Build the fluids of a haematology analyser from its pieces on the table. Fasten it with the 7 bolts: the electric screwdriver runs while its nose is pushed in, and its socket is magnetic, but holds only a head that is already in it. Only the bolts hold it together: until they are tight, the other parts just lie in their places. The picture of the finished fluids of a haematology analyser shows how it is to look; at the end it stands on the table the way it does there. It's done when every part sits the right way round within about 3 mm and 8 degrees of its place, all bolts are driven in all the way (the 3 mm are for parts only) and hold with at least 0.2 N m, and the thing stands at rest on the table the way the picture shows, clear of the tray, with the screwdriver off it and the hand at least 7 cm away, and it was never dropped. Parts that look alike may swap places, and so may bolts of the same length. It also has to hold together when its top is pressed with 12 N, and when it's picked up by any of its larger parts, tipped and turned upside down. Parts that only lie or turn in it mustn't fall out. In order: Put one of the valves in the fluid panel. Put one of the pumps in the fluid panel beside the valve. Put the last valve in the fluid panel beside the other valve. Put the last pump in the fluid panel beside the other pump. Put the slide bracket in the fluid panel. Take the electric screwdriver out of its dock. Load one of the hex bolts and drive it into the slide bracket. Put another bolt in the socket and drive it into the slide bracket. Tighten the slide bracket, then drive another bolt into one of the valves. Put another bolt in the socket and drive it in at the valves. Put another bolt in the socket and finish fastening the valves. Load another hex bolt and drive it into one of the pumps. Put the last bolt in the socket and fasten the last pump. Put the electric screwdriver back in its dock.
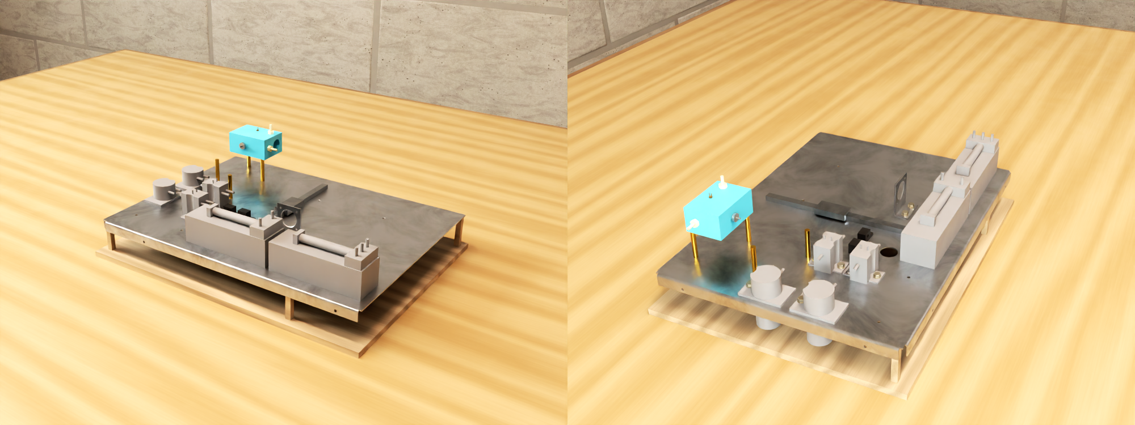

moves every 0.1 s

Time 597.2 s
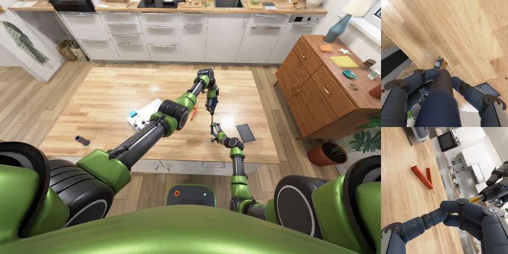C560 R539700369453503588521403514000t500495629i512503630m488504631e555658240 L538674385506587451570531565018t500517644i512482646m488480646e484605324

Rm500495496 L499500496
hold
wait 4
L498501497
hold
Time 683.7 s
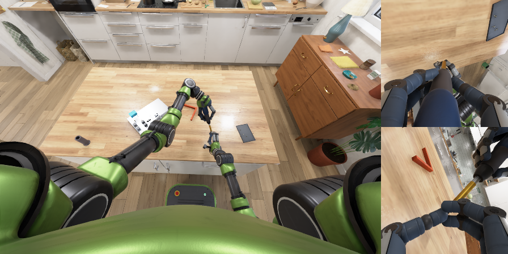C560 R537699352490511599530406514000t500496628i512504630m488502630e560654217 L530674367529583453591460486018t500517644i512482646m488480646e469627315

hold
L500499498
L500499498
hold
Rm500500499 L499499498
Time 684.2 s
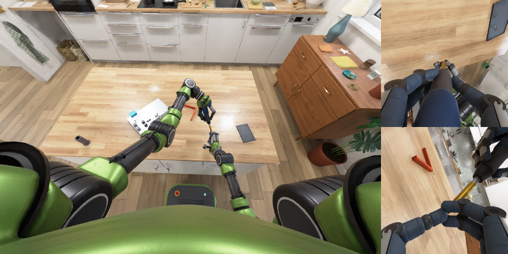C560 R537699352490511599530406514000t500496628i512504630m488502630e560654217 L530675367529583453591460486018t500517644i512482646m488480646e469627314

hold
Rt500502499m500499499 L499498497
hold
hold
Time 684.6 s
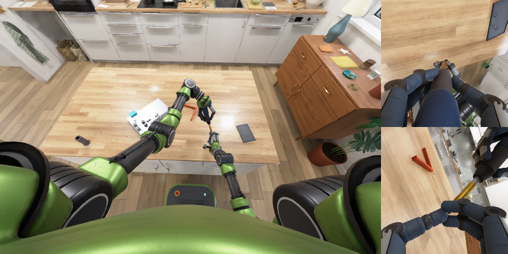C560 R537699352490511599530406514000t500496628i512504630m488502630e560654217 L530675367529583453591460486018t500517644i512482646m488480646e469628314

L500499498
hold
L500500499
Rt500501500
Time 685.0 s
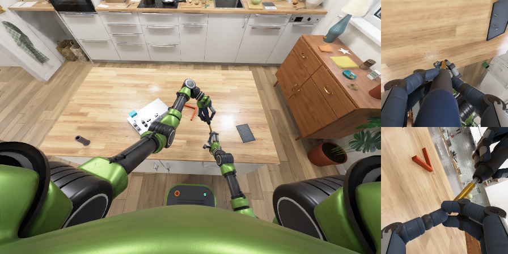C560 R537699352490511599530406514000t500496628i512504630m488502630e560654217 L530675367529583453591461486018t500517644i512482646m488480646e469628314

hold
L499499500
Rt500502499
L499499499
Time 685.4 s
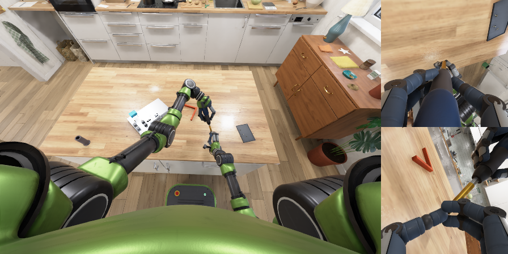C560 R537699352490511599530406514000t500496628i512504630m488503630e560654217 L530675367529583453591461486018t500517644i512482646m488480646e469627314

L499498499
L498497500
L498494502
L497491504
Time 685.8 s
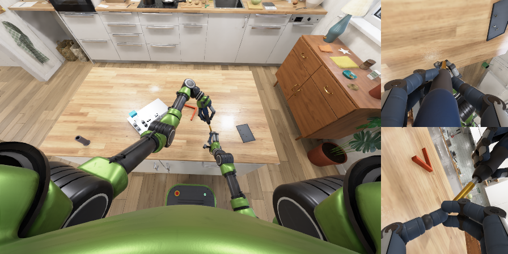C560 R537699352490511599530406514000t500496628i512504630m488503630e560654217 L530674367529583453591460486018t500517644i512482646m488480646e469627314

L495487504
Rt500501500i500499500m500499500 L492482502501500500500
L490478498502499500500
Ri500498499 L489475491504498500500
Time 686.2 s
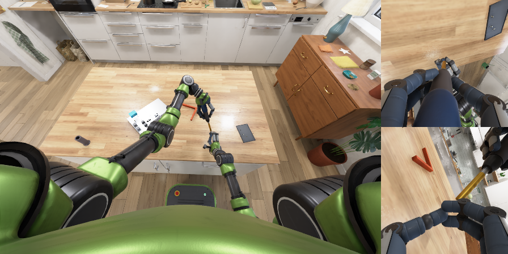C560 R537699352490511599530406514000t500496629i512504630m488502630e560654217 L527669368529584454591461486018t500517644i512482646m488480646e468628314

Ri500498499 L488476485505498500500
L489478484505498500500
L492483487504499499500
L496489492
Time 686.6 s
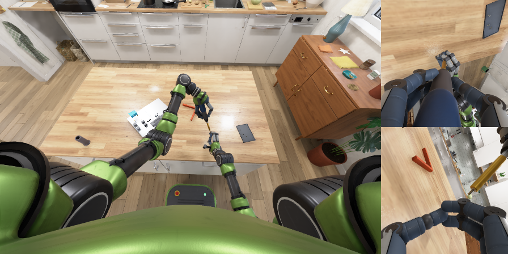C560 R537697350490511599530406514000t500496629i512504630m488502630e560651215 L524660361531586460591461486018t500517644i512482646m488480646e465632305

hold
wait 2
L499498499
hold
hold
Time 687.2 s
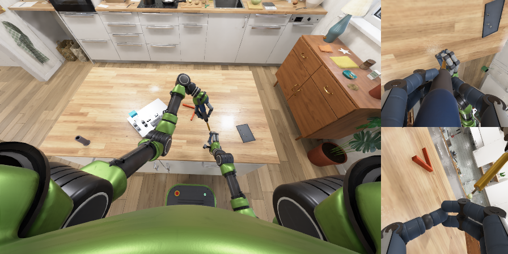C560 R537699352490511599530406514000t500496629i512504630m488502630e560654217 L524662363531586460591461485018t500517644i512482646m488480646e465635307

hold
hold
hold
hold
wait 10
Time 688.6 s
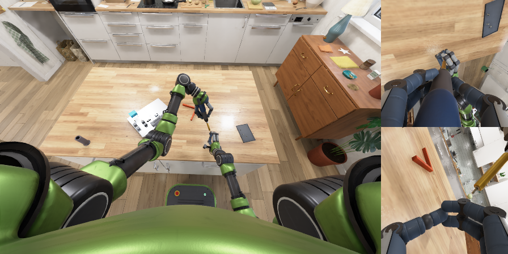C560 R537699352490511599530406514000t500496629i512504630m488502630e560654217 L524662363531586460591461485018t500517644i512482646m488480646e465635307

hold
hold
hold
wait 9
R503500500499503502500t500500499i500499500m500502500 L493499500500498501500
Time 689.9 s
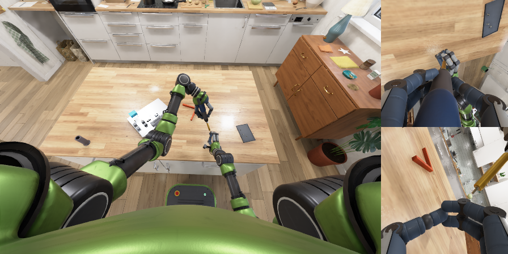C560 R537699352490511599530406514000t500496629i512504630m488502630e560654217 L524662363531586460591461485018t500517644i512482646m488480646e465635307

R507501500498506504500t500496500i500503500m500506500 L485499502501496502500
R511501501497511507500t500492501i500507500m500509501 L474499503501494504500
R515501501496514510500t500492501i500507500m500509501 L466499505502492505500
R521501502494519514500 L458499506502490506500
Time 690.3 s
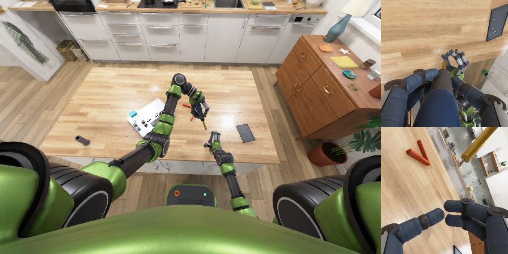C560 R540700353498514599537408513000t500491629i512508630m488508630e560654217 L518662364530587462592463490018t500517644i512482646m488480646e461637305

R528501503492523517500 L450499507503488506500
R532501503491527519500 L445498507503487507500
R535501504491529520500i500501500 L442497508503486508500
R536500504490531521500 L441497509503486508500
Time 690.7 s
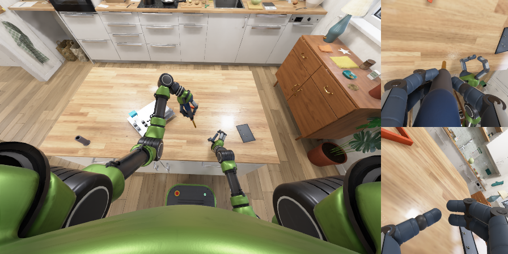C560 R552698352524527593560421507007t500487629i512512631m488512631e560652217 L499659365528591470596472504018t500517644i512482646m488480646e454638299

R537499505490531522500 L441497509503486508500
R537498505490531522500 L442496509503486508500
R538499505490531521500 L442496508503486509500
R538499506490531521500 L442496508503486509500
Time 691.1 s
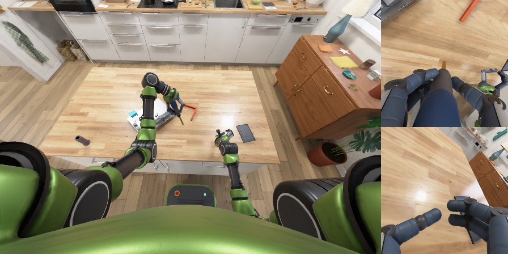C560 R565699353546546576579439490008t500487629i512512631m488512631e557653223 L479659369524595478596480520018t500517644i512482646m488480646e447640297

R538500506490531522500 L441497508503486508500
R538500506490531522500 L441497508503486508500
R539501506490531522500 L441497508504486508500
R539501506489531521500 L442496508504486508500
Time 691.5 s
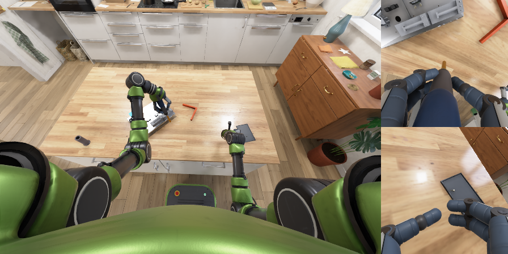C560 R579700355554568550584458465008t500487629i512512631m488512631e556655235 L458658372518597485593488535018t500517644i512482646m488480646e440641295

R539502505489531521500 L442496508504486508500
R539504505490530521500 L443497509503486509500
R538506505490530521500 L442499509503485509500
R535509504491528520500 L442501508503485509500
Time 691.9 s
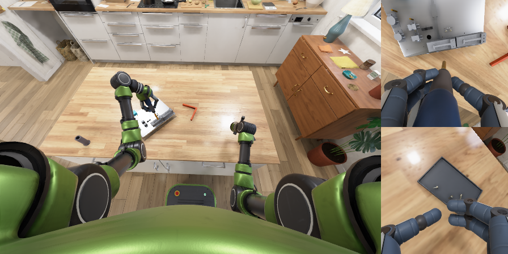C560 R592702356547585522576473440008t500487629i512512631m488512631e559655250 L438658376511599492586495551018t500517644i512483646m488480646e435640295

R531511504492526518500 L443503508503485508500
R524515503493521515500 L447505507503486508500
R518517502494517512500 L452506506503487508500
R511518501496512508500 L460508505503489507500
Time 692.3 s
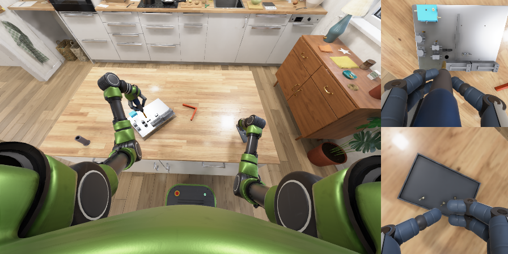C560 R601707357533594502561480423008t500487629i512512631m488512631e564653261 L419660379503600496576500565018t500517644i512483646m488480646e429640295

R507516500498507505500 L468510504503491506500
R503514499 L478513503502493504500
R501513499 L486515501502495503500
R500512499 L494515500501497502500
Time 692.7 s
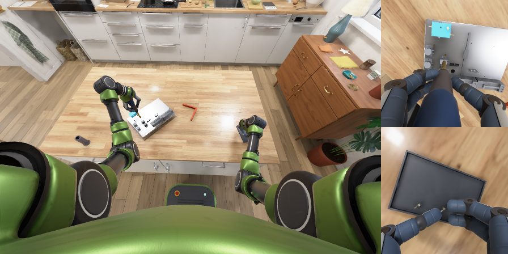C560 R602712357529596498557481420008t500487629i512512631m488512631e565652264 L409665381498600499570502572018t500517644i512483646m488480646e428640293

R500512499 L498516499
R500509499 L500511499
hold
hold
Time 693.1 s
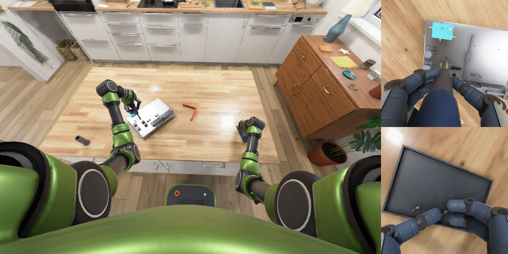C560 R602716358529596498557481420008t500487629i512512631m488512631e565652264 L409669381497600499569503572018t500517644i512483646m488480646e428641292

L501499499
hold
hold
hold
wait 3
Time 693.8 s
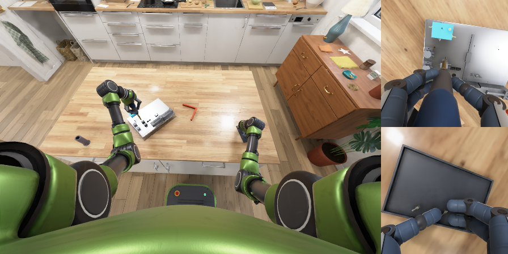C560 R602716357529596498557481420008t500487629i512512631m488512631e565652264 L409670381497600499569503572018t500517644i512483646m488480646e428641292

hold
hold
hold
hold
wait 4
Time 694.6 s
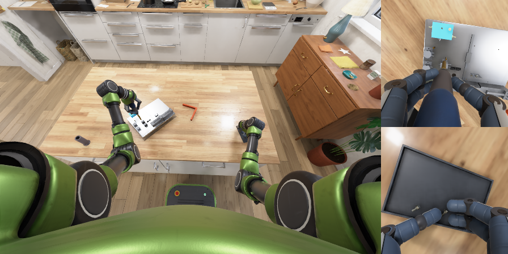C560 R602716357529596498557481420008t500487629i512512631m488512631e565652264 L409670381497600499569503572018t500517644i512483646m488480646e428641292

hold
hold
hold
hold
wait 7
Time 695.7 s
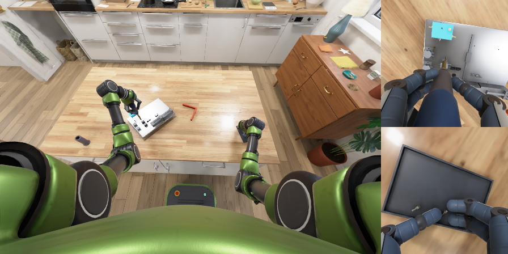C560 R602716357529596498557481420008t500487629i512512631m488512631e565652264 L409670381497600499569503572018t500517644i512483646m488480646e428641292

hold
hold
hold
hold
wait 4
